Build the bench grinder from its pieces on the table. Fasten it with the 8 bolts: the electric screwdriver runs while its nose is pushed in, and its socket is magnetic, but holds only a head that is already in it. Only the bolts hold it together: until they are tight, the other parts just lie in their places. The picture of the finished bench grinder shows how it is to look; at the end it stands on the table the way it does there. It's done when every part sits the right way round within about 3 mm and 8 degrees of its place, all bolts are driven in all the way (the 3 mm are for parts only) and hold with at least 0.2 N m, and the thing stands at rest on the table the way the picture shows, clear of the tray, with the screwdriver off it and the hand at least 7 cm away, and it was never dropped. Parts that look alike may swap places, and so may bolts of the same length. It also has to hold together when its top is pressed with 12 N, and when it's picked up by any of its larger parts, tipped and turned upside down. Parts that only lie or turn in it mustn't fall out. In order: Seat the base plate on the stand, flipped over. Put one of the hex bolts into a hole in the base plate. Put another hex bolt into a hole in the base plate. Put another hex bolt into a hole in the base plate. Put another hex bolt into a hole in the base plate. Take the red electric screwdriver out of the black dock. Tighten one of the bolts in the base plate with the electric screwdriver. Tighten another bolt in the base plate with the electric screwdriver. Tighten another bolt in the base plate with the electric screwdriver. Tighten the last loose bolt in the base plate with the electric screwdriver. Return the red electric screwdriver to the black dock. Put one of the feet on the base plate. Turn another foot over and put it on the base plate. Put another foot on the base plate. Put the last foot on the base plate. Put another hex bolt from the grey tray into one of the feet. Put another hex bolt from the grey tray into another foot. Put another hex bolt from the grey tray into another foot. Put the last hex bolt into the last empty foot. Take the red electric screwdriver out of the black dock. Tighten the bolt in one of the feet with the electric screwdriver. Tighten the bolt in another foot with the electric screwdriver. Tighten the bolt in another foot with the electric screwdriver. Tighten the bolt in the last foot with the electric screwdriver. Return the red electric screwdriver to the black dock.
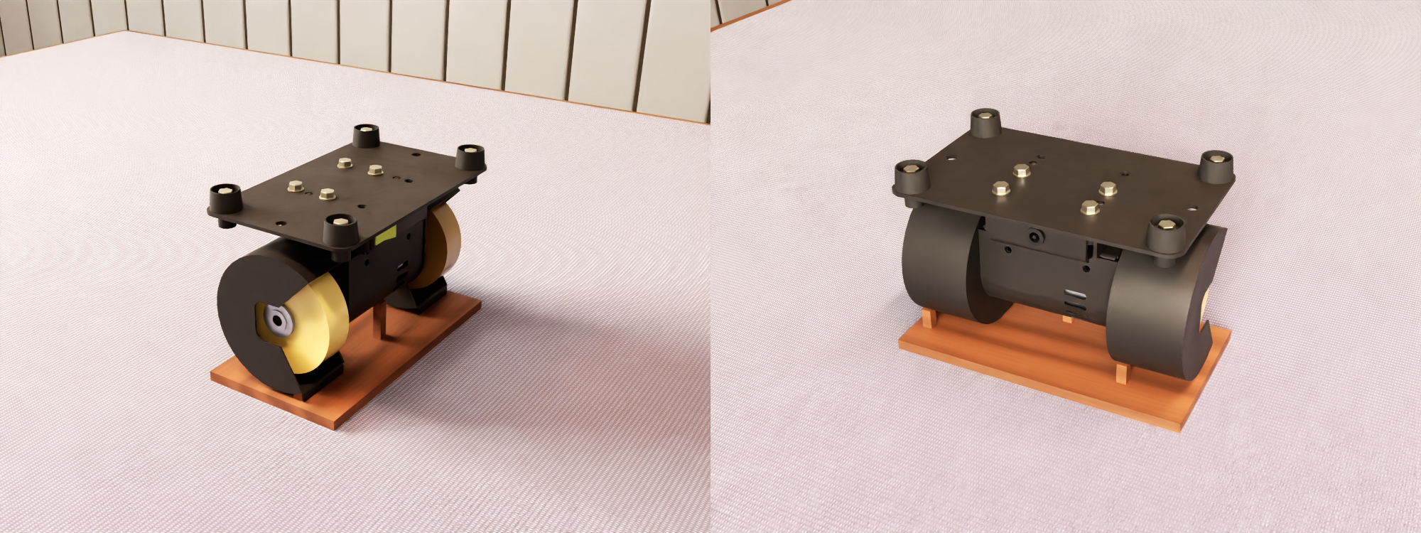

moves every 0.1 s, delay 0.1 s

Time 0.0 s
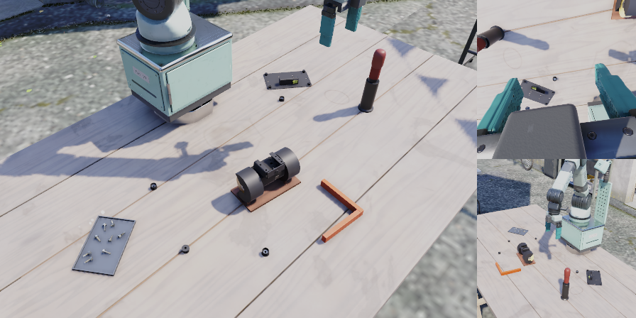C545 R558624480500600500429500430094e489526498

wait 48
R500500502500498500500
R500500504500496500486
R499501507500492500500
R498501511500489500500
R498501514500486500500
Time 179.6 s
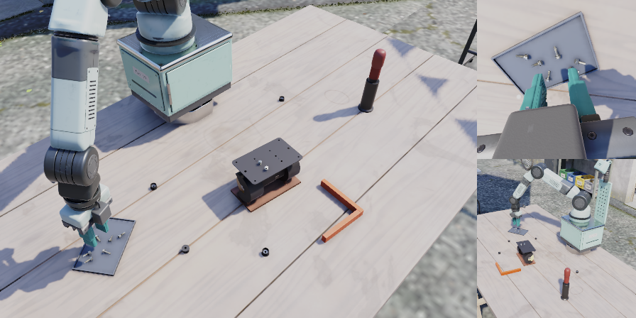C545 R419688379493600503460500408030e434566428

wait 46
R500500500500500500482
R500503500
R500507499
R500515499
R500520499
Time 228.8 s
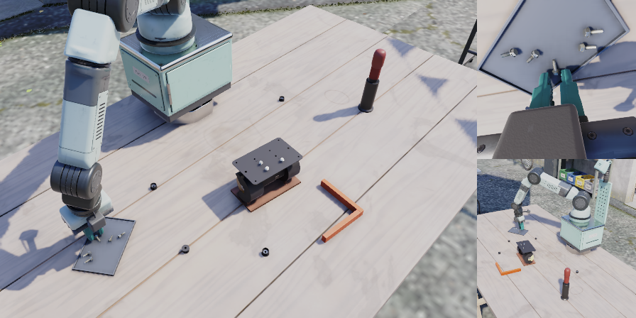C545 R413699389485598514429499430014e441575423

R500504500
hold
R500501500
hold
R500500500
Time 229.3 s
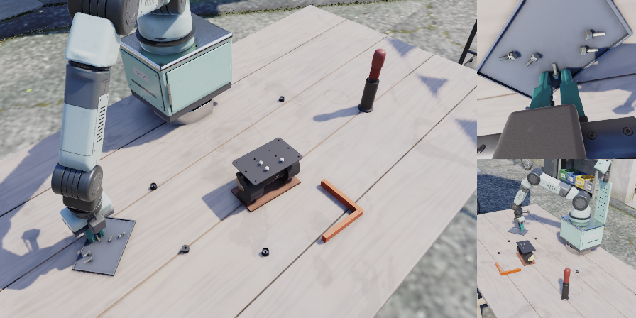C545 R413700389485598514429499430014e440576423

hold
hold
hold
hold
R499499500
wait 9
R500501500
hold
hold
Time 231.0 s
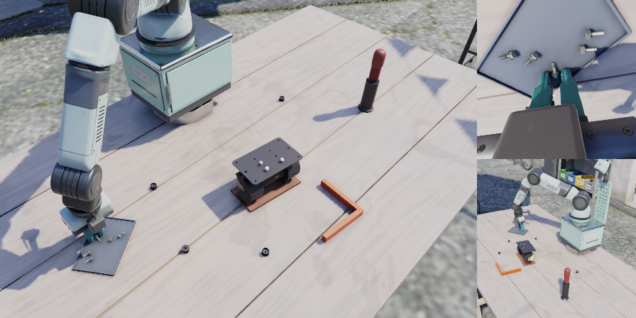C545 R413700389485598514429499430014e440576423

hold
hold
hold
hold
hold
hold
hold
hold
hold
R500500500500500500486
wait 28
R500498500
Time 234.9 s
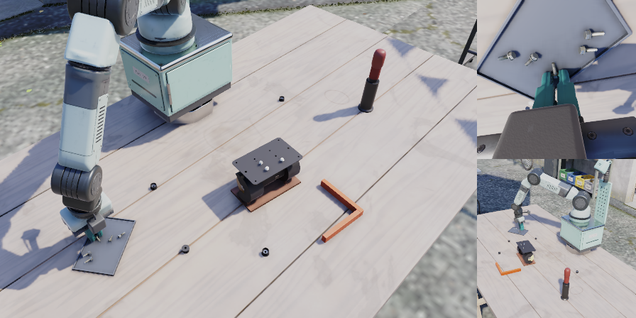C545 R413700389485598514429499430008e440576423

R500496500
R500494500
R502492500501499500500
R504488500501498500500
R508483500502496501500e515488504
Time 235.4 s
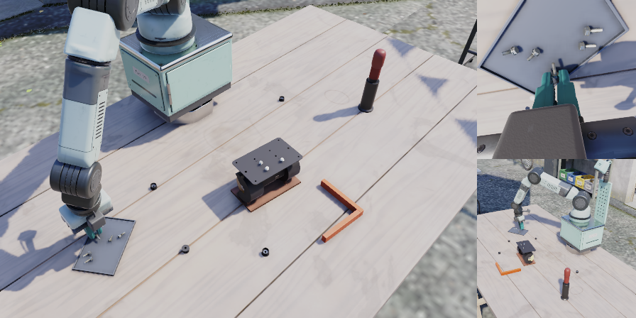C545 R413696389485598515430500429008e441573424

R515478501503493503500
R523475501504489505500
R527473501505486507500
R531472503506485508500
R534472503506484508500
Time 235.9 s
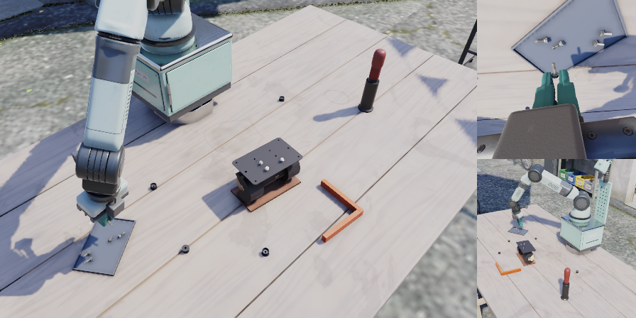C545 R426683390472594517446499416008e458564428

R534475504505484509500
R536475504505483509500
R535477505504483510500
R535480505503483510500
R536482506503483510500
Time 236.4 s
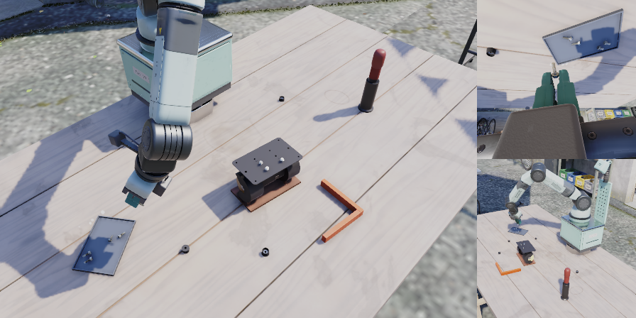C545 R444670392451586512475499403008e479558438

R534483507502484510500
R534484509502483510500
R536485510501483510500
R535487510500484510500
R535488510500483510500
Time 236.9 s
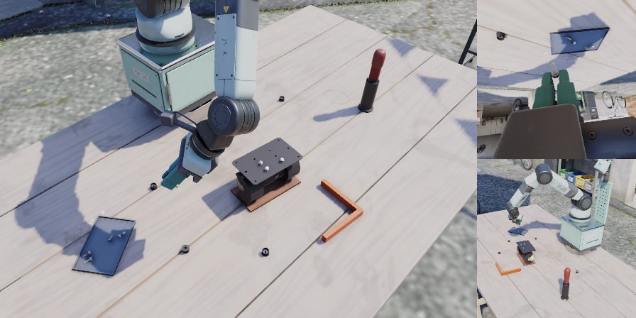C545 R463662397435576496506499400008e497555452

R534491511499483510500
R534493512498483510500
R535495513498483510500
R533496512497484509500
R531498513497485509500
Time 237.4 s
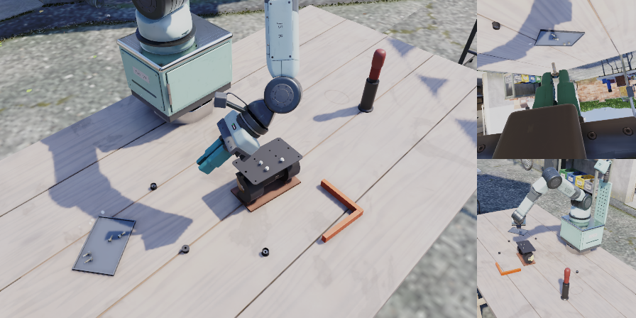C545 R481658404428563472536500407008e512556468

R530499514496485509500
R529500515496485508500
R530502515496485507500
R529504515495485507500
R529505517494485508500
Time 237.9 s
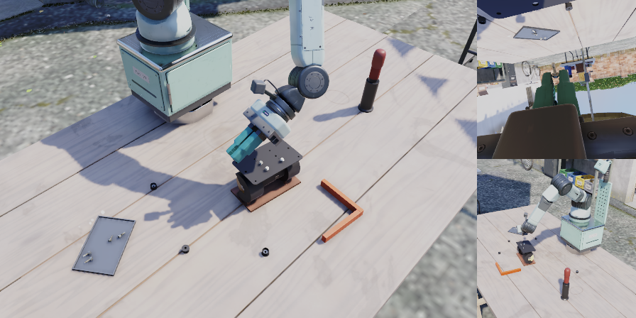C545 R497659412431549447561500420008e524561486

R528506518494485507500
R528508518494484507500
R528510519493483507500
R527512520493484506500
R524511518494486504500
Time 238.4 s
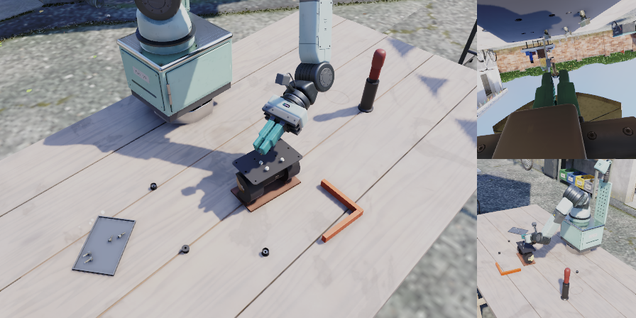C545 R512663422445533423581500442008e533573506

R520510515494488504500
R515509511495491503500
R510506507497494502500
R506503504e502508511
R503501502499499500500
